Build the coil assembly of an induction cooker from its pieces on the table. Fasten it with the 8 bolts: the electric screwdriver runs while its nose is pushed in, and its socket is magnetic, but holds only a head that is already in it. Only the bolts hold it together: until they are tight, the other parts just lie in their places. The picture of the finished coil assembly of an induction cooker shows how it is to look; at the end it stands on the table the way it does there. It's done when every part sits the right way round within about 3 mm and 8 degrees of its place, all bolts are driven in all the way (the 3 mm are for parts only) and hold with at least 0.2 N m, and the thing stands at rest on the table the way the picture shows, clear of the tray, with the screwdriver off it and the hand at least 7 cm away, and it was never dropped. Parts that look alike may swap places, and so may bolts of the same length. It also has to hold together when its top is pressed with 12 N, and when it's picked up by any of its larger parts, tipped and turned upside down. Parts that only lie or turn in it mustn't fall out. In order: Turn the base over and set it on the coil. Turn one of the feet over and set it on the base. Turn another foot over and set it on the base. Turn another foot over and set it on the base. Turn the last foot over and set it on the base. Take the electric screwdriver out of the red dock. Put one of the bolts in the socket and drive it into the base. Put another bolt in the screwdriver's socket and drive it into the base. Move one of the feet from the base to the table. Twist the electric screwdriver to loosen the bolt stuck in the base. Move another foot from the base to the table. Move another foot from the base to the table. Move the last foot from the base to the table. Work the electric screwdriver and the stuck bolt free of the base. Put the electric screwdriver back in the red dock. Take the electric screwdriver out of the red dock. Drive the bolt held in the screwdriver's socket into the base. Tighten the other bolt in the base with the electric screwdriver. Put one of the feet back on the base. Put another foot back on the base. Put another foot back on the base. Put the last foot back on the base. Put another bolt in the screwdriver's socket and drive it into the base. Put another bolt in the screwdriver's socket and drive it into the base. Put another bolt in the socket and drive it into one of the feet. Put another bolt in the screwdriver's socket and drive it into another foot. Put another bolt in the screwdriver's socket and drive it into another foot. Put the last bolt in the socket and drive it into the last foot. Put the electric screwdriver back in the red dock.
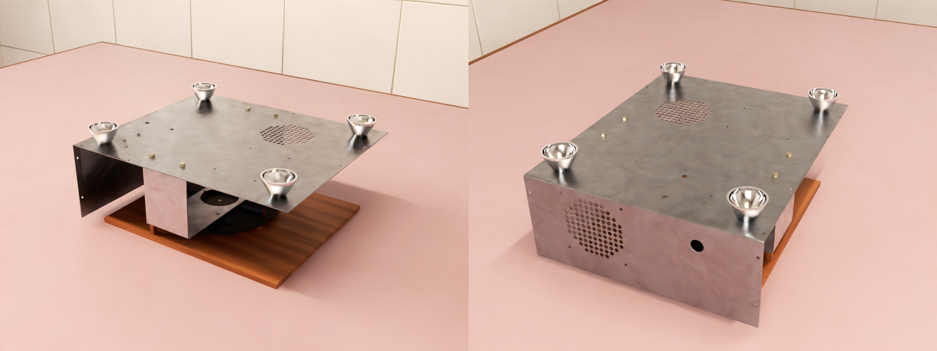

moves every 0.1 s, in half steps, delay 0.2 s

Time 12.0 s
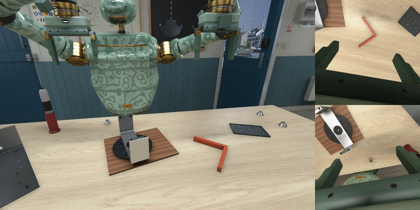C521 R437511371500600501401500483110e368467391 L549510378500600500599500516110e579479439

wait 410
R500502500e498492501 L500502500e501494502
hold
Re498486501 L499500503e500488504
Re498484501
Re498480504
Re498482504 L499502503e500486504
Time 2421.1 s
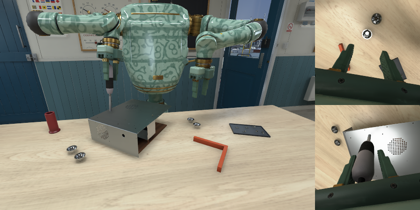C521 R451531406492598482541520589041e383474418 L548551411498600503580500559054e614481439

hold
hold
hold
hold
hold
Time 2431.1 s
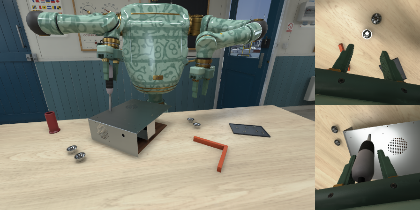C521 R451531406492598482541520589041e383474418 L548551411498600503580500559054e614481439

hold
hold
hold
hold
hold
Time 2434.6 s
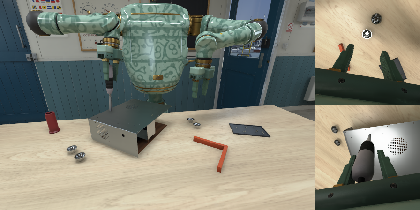C521 R451531406492598482541520589041e383474418 L548551411498600503580500559054e614481439

hold
hold
hold
hold
hold
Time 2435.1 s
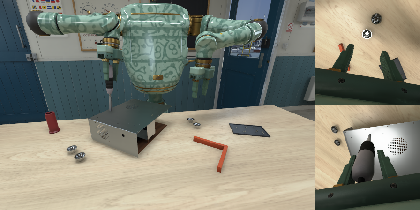C521 R451531406492598482541520589041e383474418 L548551411498600503580500559054e614481439

hold
hold
hold
hold
hold
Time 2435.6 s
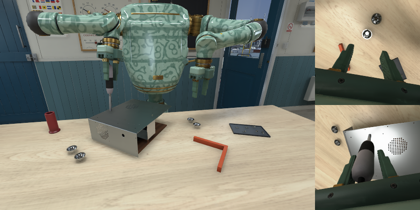C521 R451531406492598482541520589041e383474418 L548551411498600503580500559054e614481439

hold
hold
hold
hold
hold
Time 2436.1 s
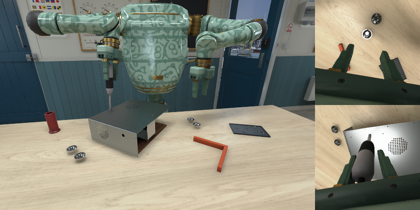C521 R451531406492598482541520589041e383474418 L548551411498600503580500559054e614481439

hold
hold
hold
hold
hold
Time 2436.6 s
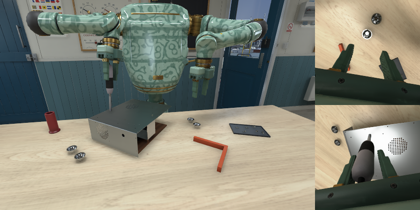C521 R451531406492598482541520589041e383474418 L548551411498600503580500559054e614481439

hold
hold
hold
hold
hold
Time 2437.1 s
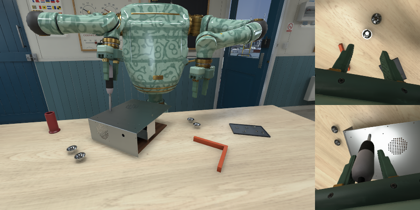C521 R451531406492598482541520589041e383474418 L548551411498600503580500559054e614481439

hold
hold
hold
hold
hold
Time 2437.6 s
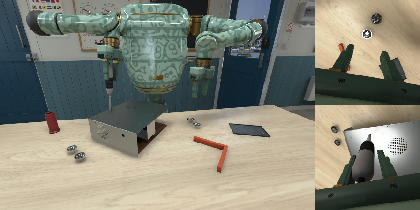C521 R451531406492598482541520589041e383474418 L548551411498600503580500559054e614481439

hold
R498500501500500500516
R498500501502500499500
R497498502505500497500
R496498500508500498500
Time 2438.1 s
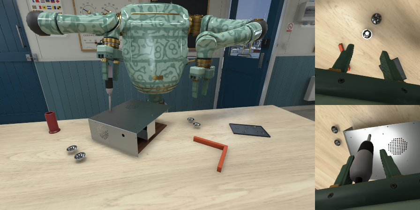C521 R451531406492598483541518589057e383474418 L548551411498600503580500559054e614481439

R496500500508500498500
R496502500505500497500
R497500499505500497500
R497498499505500497500
R497498499503500498500
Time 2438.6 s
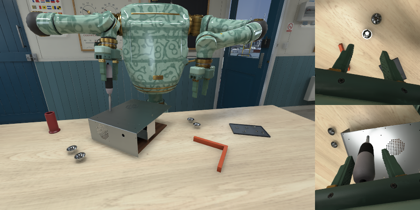C521 R450531406495599490541512590057e381475420 L548551411498600503580500559054e614481439

R498500501502500499500
hold
hold
hold
hold
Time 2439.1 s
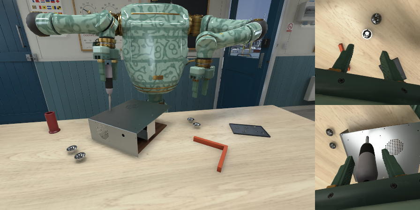C521 R449531406496599491541510590057e380475421 L548551411498600503580500559054e614481439

hold
hold
hold
hold
hold
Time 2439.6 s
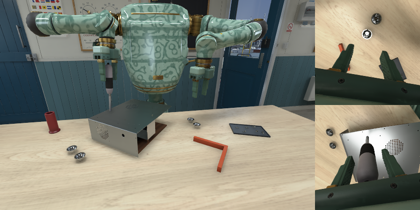C521 R449531406496599491541510590057e380475421 L548551411498600503580500559054e614481439

hold
hold
hold
hold
hold
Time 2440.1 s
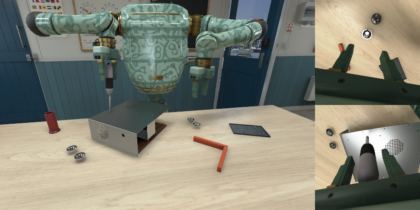C521 R449531406496599491541510591057e380475421 L548551411498600503580500559054e614481439

hold
hold
hold
hold
hold
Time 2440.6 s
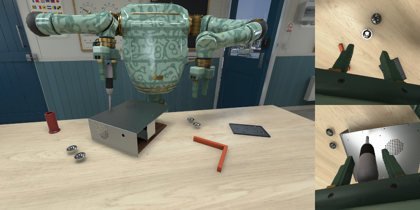C521 R449531406496599491541510591057e380475421 L548551411498600503580500559054e614481439

hold
hold
hold
hold
hold
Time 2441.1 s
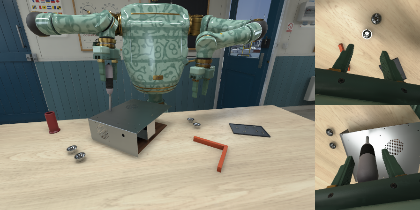C521 R449531406496599491541510591057e380475421 L548551411498600503580500559054e614481439

hold
hold
hold
hold
hold
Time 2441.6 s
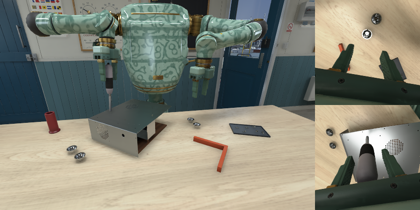C521 R449531406496599491541510590057e380475421 L548551411498600503580500559054e614481439

hold
hold
hold
hold
hold
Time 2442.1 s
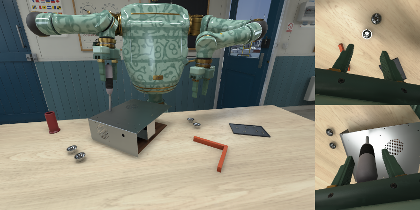C521 R449531406496599491541510590057e380475421 L548551411498600503580500559054e614481439

hold
hold
hold
hold
hold
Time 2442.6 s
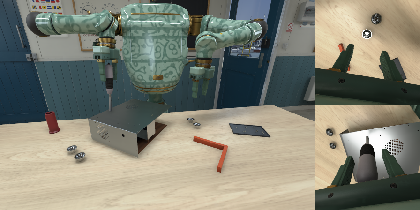C521 R449531406496599491541510591057e380475421 L548551411498600503580500559054e614481439

hold
hold
hold
hold
hold
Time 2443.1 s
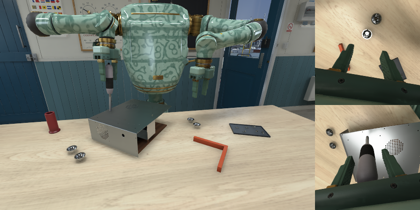C521 R449531406496599491541510591057e380475421 L548551411498600503580500559054e614481439

hold
hold
hold
hold
hold
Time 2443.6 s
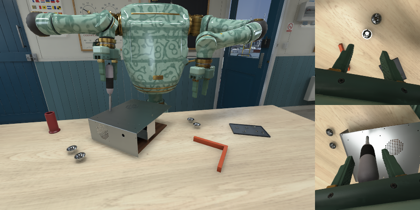C521 R449531406496599491541510590057e380475421 L548551411498600503580500559054e614481439

hold
hold
hold
hold
hold
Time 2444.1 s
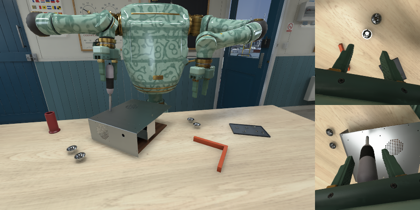C521 R449531406496599491541510590057e380475421 L548551411498600503580500559054e614481439

hold
hold
hold
hold
R500498500500502500503
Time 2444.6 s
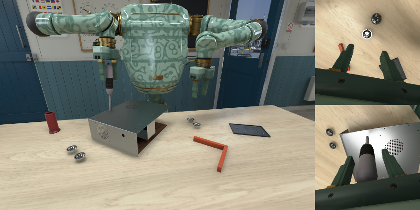C521 R449531406496599491541510590057e380475421 L548551411498600503580500559054e614481439

R500500500500514500500
R500500500499526498495
R500500500499532498500
R498500501499534498500
R500500500499536498500
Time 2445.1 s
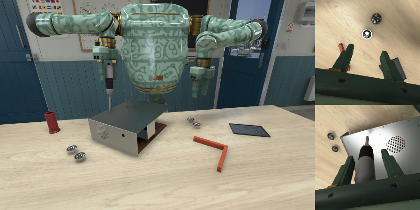C521 R449531405495600491556510582055e381476421 L548551411498600503580500559054e614481439

R500500500499534498500
R500500500499534498500
R498500501499534498500
R500500500499534498500
R500500500498534497500
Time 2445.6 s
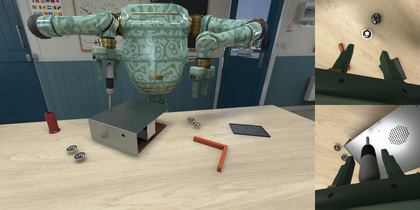C521 R449531405494600493580509559055e381477421 L548551411498600503580500559054e614481439

R500500500498534497500
R501500502499534498500
R501498502497534499500
R501498502497534499500
R501500502498534497500
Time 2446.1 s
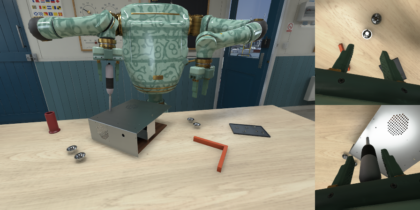C521 R449531405493600493596508526055e381479421 L548551411498600503580500559054e614481439

R500500500498534497500e499500498
R500498500497534499500
R500498500497534499500
R500498500498532497500
R498500501498534497500
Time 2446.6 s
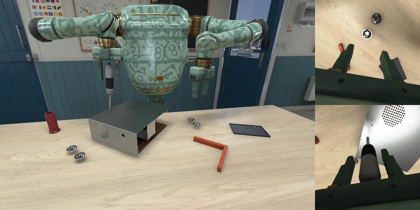C521 R449531405493600493600506493055e382480420 L549551411498600503580500559054e614482439

R498502501498534497500
R499502498498532497500
R500500500497534499500
R500498500497534499500
R503500501498534497500
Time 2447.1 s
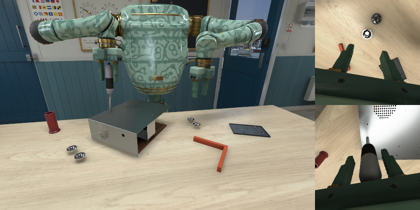C521 R449532405493600493593504464055e382483421 L548551411498600503580500559054e614482439

R501500502498534497500
R501500502496532498500
R501500502497532499500
R500500500499520498500
hold
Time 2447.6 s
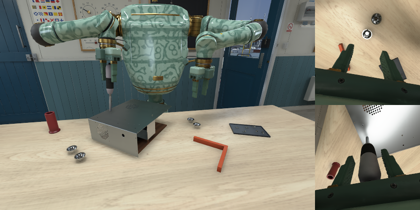C521 R450532405493600493576500435055e382485421 L548551411498600503580500559054e614482439

R498498501500500500500
hold
R501500502
hold
hold
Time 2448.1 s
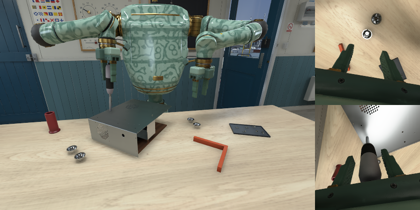C521 R449532405494600493575500434055e382485421 L548551411498600503580500559054e614482439

R500498500500500500482
hold
hold
hold
hold
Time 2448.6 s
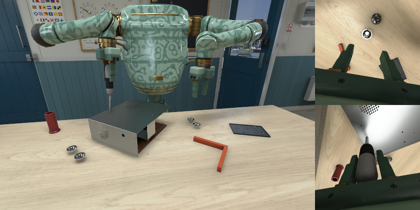C521 R449532405494600493575500434037e382485421 L548551411498600503580500559054e614482439

hold
hold
hold
hold
hold
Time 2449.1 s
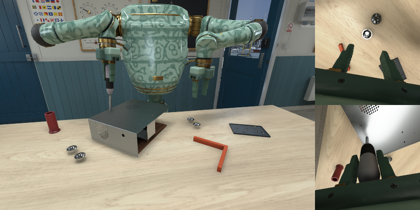C521 R449532405494600493575500434037e382485421 L548551411498600503580500559054e614482439

hold
hold
hold
hold
hold
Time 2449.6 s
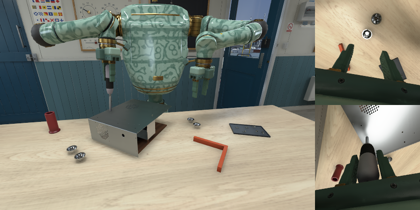C521 R449532405494600493575500434037e382485421 L548551411498600503580500559054e614482439

hold
R499500503500494500500
R499500505500480500500
R499498505500470500500
R498498504500466500500
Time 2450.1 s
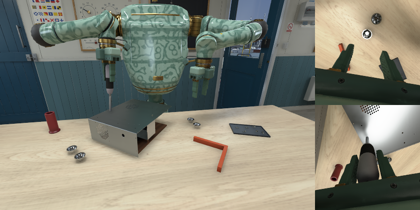C521 R449532405494600492580500439037e381485421 L548551411498600503580500559054e614482439

R497498502500466500500
R496500505500468500500
R496500505500468500500
R498498504500468500500
R497498502500468500500
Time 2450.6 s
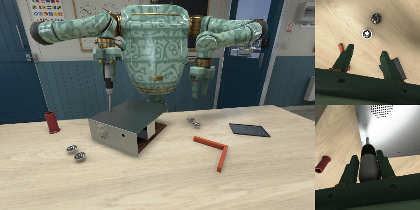C521 R448532406497600491596500471037e379483423 L548551411498600503580500559054e614482439

R496498500500466500500
R496500500500466500500
R496500500500468500500
R497500502500468500500
R497500502500468500500
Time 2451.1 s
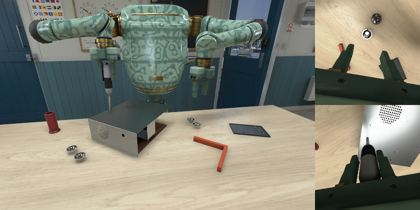C521 R447531406500600491600500502037e377481426 L548551411498600503580500559054e614482439

R496500500499468498500
R496500500499468498500
R496500500500468500500
R495498499500466500500
R496498498500466500500
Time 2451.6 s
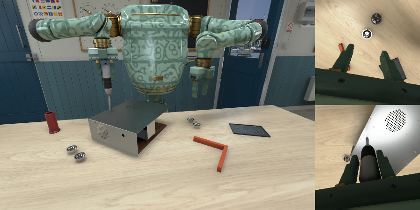C521 R446532406503600491595500530037e375479428 L548551411498600503580500559054e614482439

R497500499500468500500
R497500499500468500500
R495500499500468500500
R496498498500476500500
R497498499500488500500
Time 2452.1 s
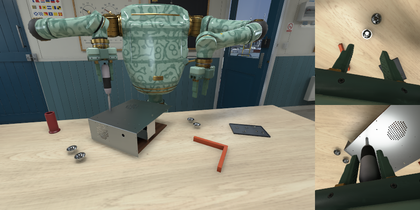C521 R446532406506600492580500561037e373478430 L548551411498600503580500559054e614482439

hold
hold
hold
hold
hold
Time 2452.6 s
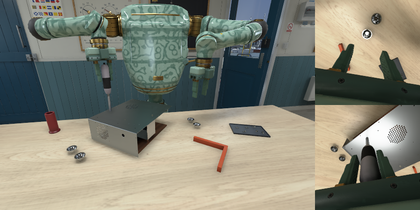C521 R445532406506600492578500563037e373478431 L548551411498600503580500559054e614482439

hold
hold
hold
hold
hold
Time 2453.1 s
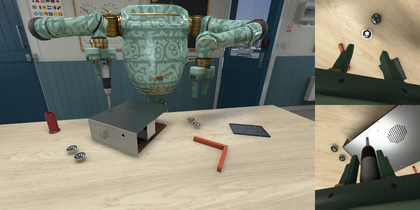C521 R445532406506600492578500563037e373478431 L548551411498600503580500559054e614482439

R498500501500488500500
R497500499501474497500
R498500497501468497500
R498500497500468500500
R497500495500468500500
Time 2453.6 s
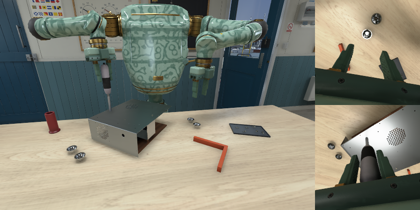C521 R445532405508599494564499577037e372477432 L548551411498600503580500559054e614482439

R495498496500468500500
R495498496500468500500
R495500496500466500500
R495500496500466500500
R497500495500468500500
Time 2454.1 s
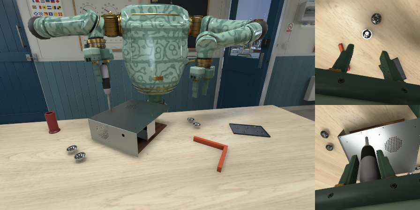C521 R445532404509599496540500592037e372477432 L548551411498600503580500559054e614482439

R497500495500468500500
R497500495502466499500
R497500495502466499500
R499500494500468500500
R499500494500468500500
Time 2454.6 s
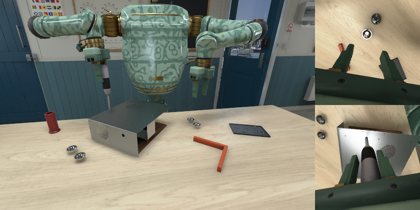C521 R444531404510599500509499600037e372476432 L548551411498600503580500559054e614482439

R499500494500468500500
R500500493500468500500
R501500495500468500500
R501500495500466500500
R501498495500466500500
